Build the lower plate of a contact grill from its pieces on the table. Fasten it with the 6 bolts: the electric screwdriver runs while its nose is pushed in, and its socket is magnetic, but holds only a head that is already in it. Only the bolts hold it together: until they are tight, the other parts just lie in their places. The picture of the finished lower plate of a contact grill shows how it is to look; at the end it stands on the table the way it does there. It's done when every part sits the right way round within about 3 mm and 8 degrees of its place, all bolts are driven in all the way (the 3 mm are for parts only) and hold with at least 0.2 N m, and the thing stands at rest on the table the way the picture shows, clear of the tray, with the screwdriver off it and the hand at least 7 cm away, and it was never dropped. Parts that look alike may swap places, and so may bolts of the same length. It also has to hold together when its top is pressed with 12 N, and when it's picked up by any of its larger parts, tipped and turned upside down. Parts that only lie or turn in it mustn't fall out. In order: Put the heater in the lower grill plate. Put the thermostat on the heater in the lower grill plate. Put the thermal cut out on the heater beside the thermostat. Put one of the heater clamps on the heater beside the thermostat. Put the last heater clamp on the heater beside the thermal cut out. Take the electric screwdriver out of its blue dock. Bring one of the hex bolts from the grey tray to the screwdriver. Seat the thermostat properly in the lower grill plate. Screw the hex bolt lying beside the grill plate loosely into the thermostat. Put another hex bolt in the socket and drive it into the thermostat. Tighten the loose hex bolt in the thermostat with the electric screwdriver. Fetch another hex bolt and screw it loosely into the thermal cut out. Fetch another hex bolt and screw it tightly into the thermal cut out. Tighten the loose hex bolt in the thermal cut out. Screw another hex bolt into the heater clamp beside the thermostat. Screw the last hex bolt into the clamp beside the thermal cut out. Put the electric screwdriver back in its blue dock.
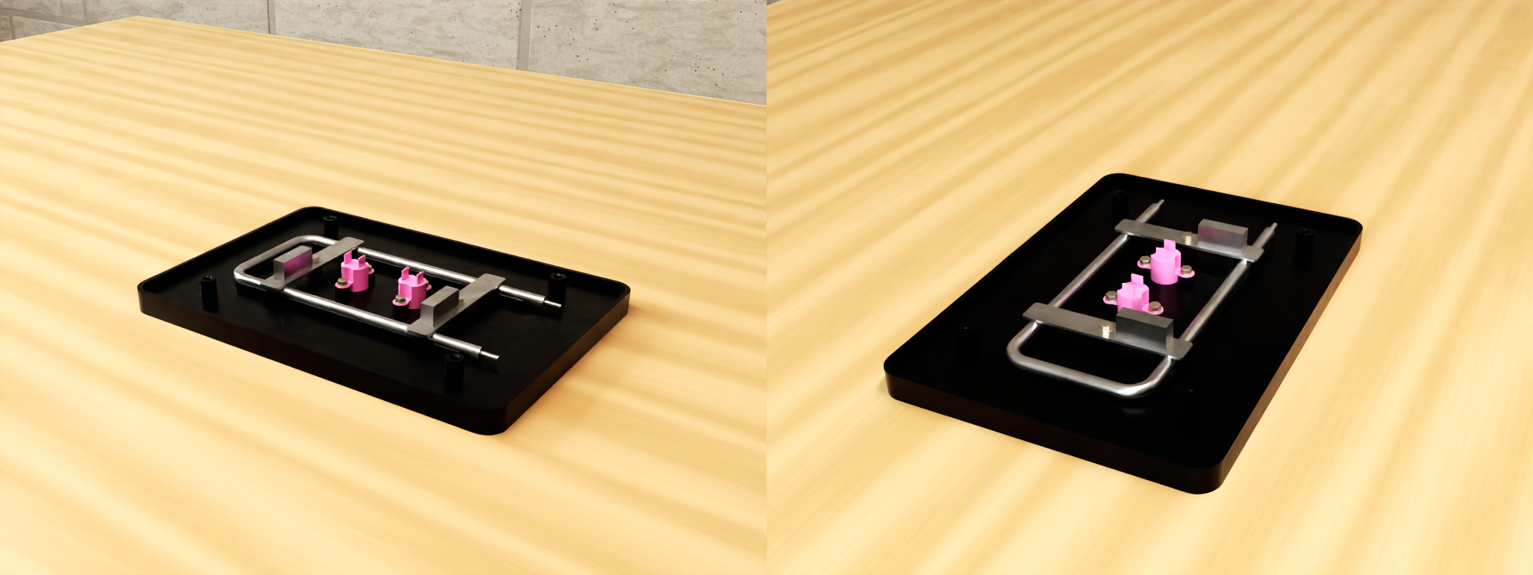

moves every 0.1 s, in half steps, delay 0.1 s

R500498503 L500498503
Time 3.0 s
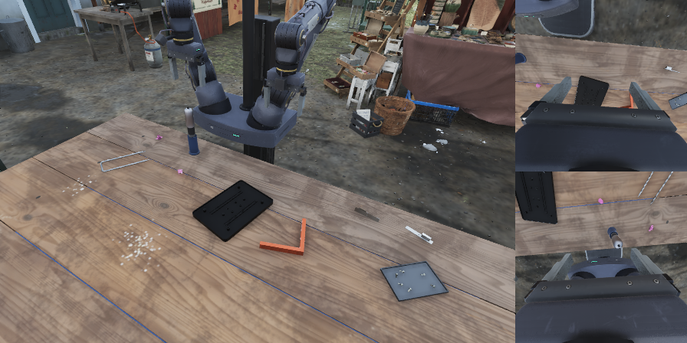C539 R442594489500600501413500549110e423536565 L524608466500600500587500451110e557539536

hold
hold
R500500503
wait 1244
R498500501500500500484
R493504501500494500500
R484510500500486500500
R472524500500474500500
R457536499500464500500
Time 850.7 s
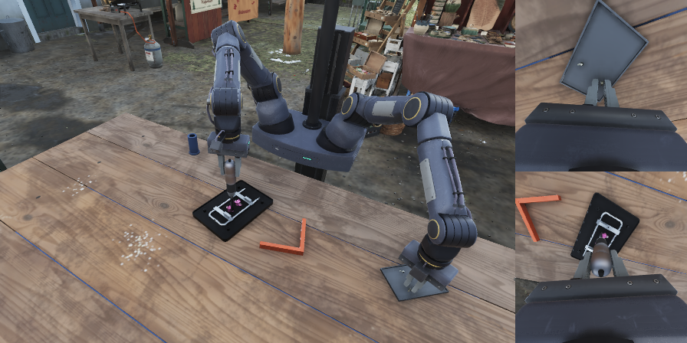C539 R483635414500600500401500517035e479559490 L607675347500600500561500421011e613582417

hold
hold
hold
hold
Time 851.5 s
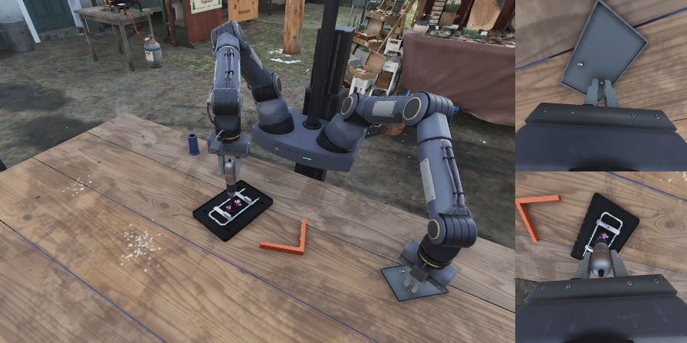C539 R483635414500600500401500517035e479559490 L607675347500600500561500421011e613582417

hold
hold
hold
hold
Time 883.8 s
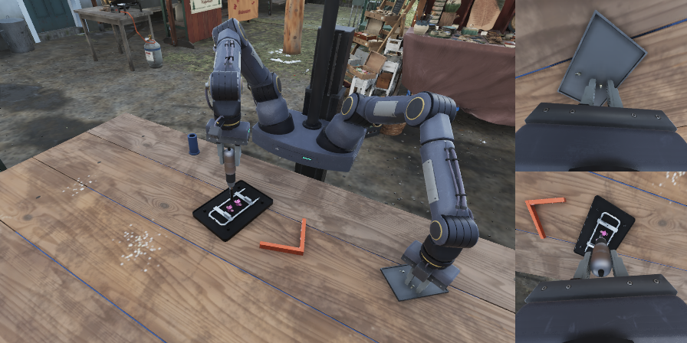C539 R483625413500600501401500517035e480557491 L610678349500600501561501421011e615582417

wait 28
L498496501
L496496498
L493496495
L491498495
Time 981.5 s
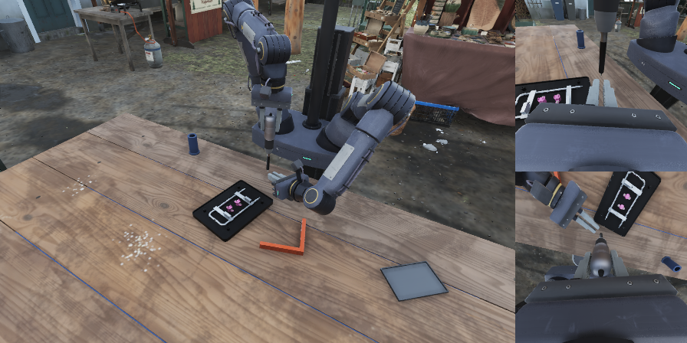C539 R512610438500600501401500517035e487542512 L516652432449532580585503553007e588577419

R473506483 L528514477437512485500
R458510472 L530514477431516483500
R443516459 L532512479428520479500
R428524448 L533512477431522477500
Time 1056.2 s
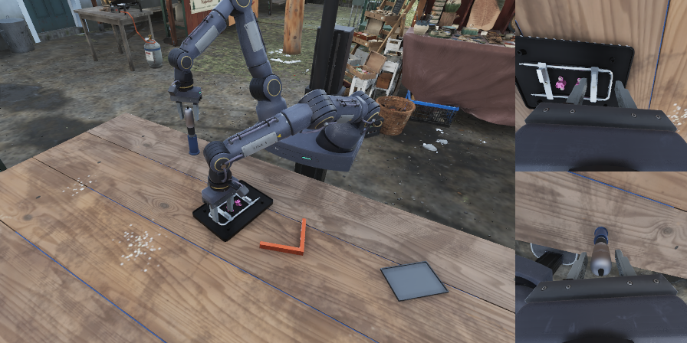C539 R434638504501600500401500517056e483539551 L476671405500600500433500426053e545591434

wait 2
R503492500 L503502500
R503482500 L502510499
R503462500 L502516499
R501442502 L503518500
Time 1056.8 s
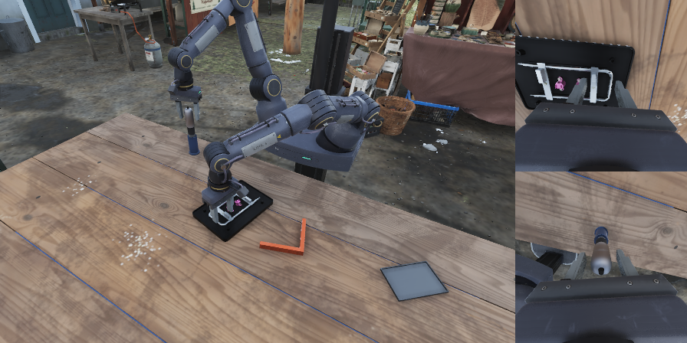C539 R434637504501600501401501517057e483539552 L476672405500600500433500426053e545591434

R503428500 L504518502
R503422497 L503516503
R506434498 L501510502
R504456502
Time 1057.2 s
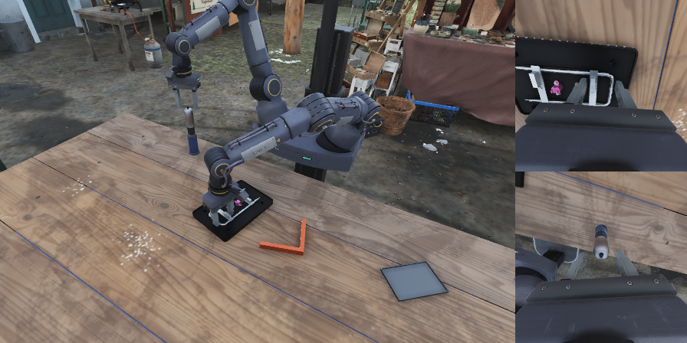C539 R434624504500600500401500517057e488538555 L476676405500600500433501426053e544593434

R503476503
hold
hold
L503498500500500500460
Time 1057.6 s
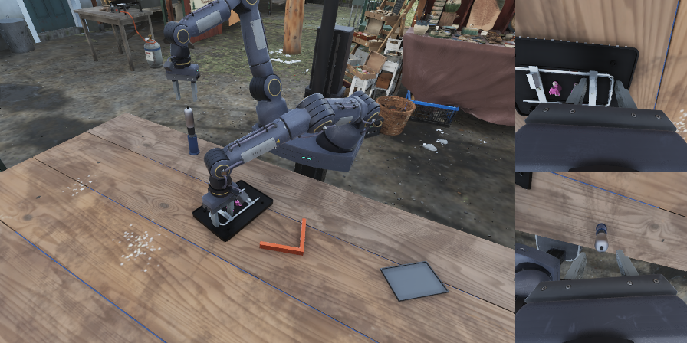C539 R434617504501600500401500517057e489538557 L476677405500600500433500426053e544594434

L503498500500500500460
L501498502500500500460
L501498502500500500460
L503498503500500500460
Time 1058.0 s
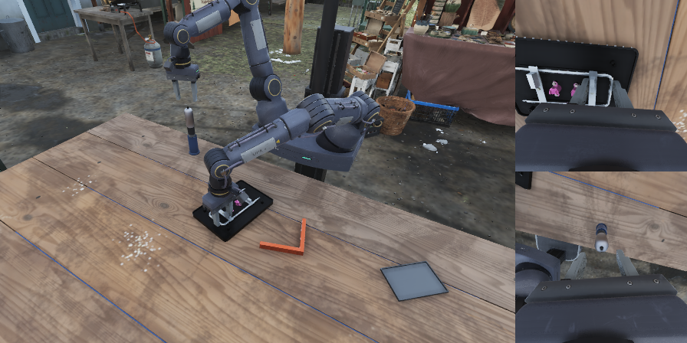C539 R434618504501600500401501517057e489538557 L476677404500600500433500426044e544594434

R503498500 L503498503500500500460
L503498503500500500460
hold
hold
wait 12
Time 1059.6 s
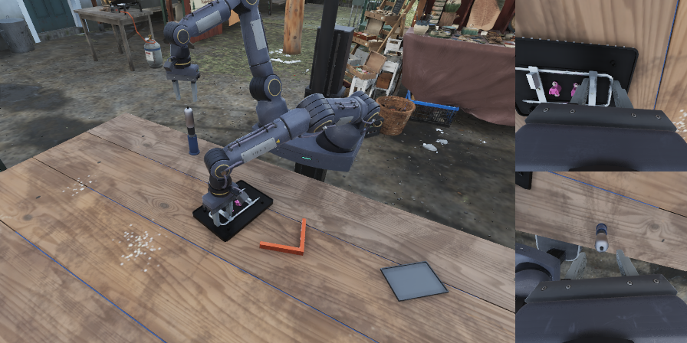C539 R434618504501600500401500517057e489538557 L476677404500600500433500426043e544593434

hold
hold
hold
hold
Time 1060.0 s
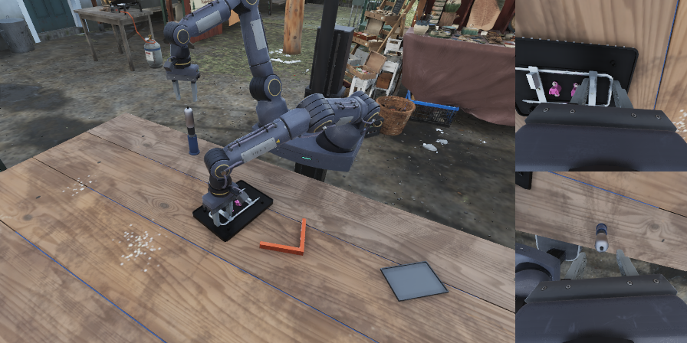C539 R434618504501600500401500517057e489538557 L476677404500600500433500426043e544593434

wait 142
L503498503501500502514
L503498503501500502509
hold
hold
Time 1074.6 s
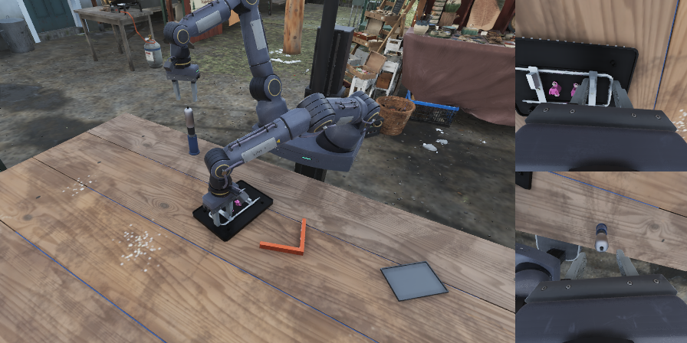C539 R434618504501600500401500517057e489538557 L476677405500600500433500426044e544593434

L503498500
L503492497
L503482497
L503462497
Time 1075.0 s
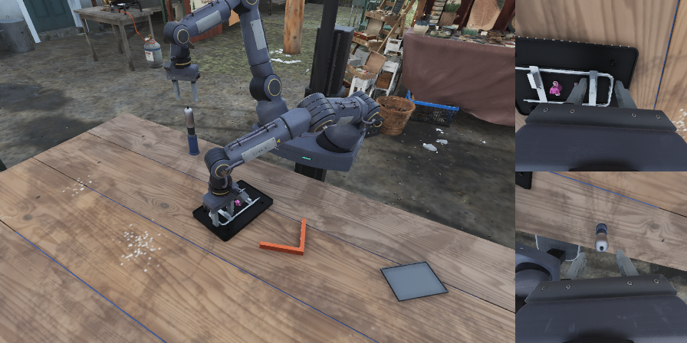C539 R434618504501600500401500517057e489538557 L476676405500600501433500426052e544593434

L503444500
L503424500
L502412499
L503412500
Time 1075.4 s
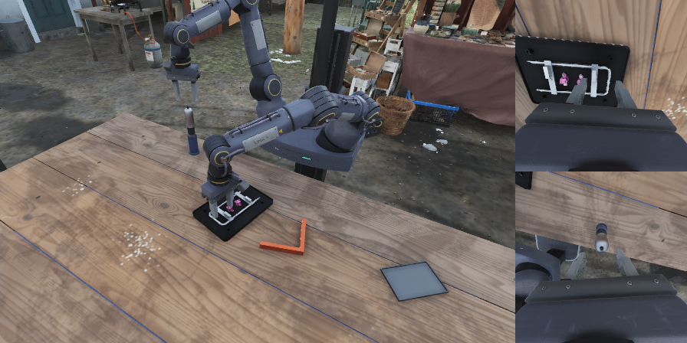C539 R434618504501600500401500517057e489538557 L476661404500600500433500426052e546586436

L505420503
L505436503
L504460502
L501478502
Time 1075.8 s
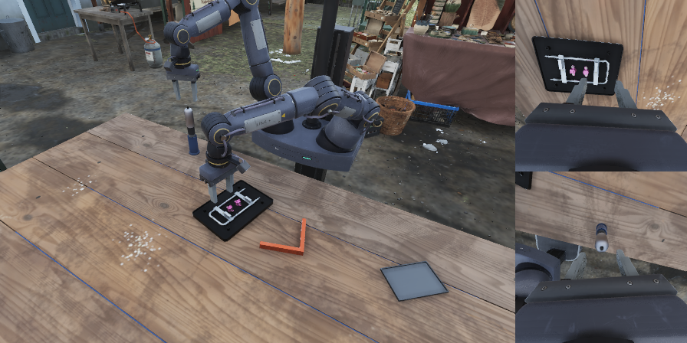C539 R434618504501600500401500517057e489538557 L477648405500600500433500426052e547582437

hold
hold
hold
hold
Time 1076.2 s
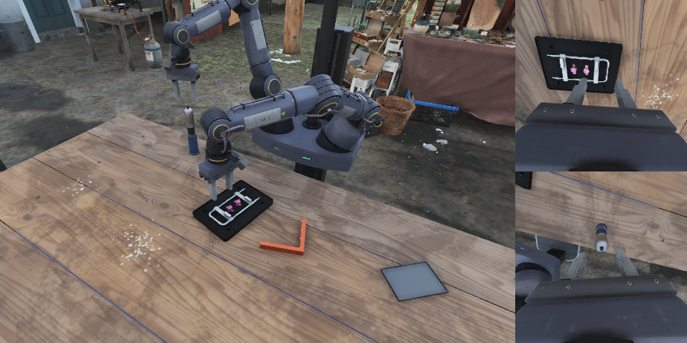C539 R434618504501600500401501517057e489538557 L476647405500600501433500426052e547581438

hold
hold
hold
hold
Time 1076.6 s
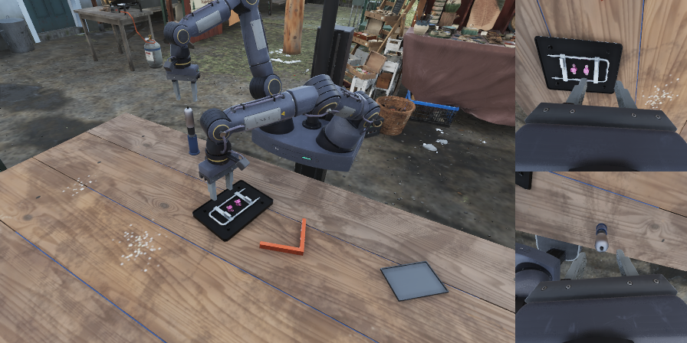C539 R434618504501600500401500517057e489538557 L476647405500600501433500426052e547581438

hold
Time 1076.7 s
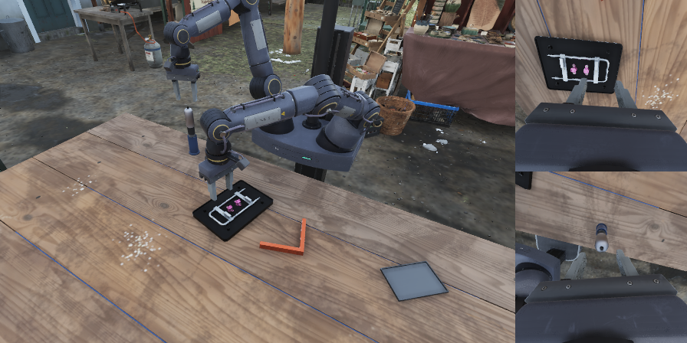C539 R434618504501600500401500517057e489538557 L476647405500600501433500426052e547581438

hold
L503498500
done
